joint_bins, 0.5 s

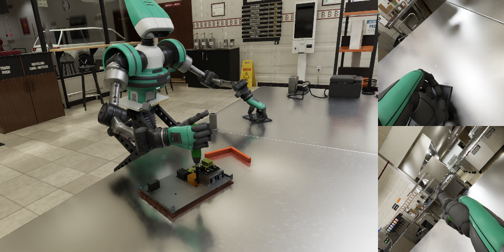R joints 35 41 6 59 127 -47 -3, 658 -447 210, 50 87 5, 86 -50 10, 0, tips 66 95 80, 22 46 77, 5 44 76, -11 42 75, -29 45 75. L joints 45 44 -46 96 28 -67 47, 591 228 0, 0 0 -100, -99 -10 0, 3, tips 17 -34 106, 18 -60 108, 6 -44 74, -10 -40 66, -21 -39 60. Torso joints 208. Base. Camera 1034 -1159 484, -51 80 -32, 85 52 -6

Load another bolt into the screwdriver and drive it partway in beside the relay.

128 128 128 128 128 128 128 0 128 128 128 128 128 128 128 128 128 128 128 128 128 128 128 128 128 128 128 128 128 128 0 128 124 128 128 134 128 128 128 128 128 128 128 128 128 128 128 128 128 128
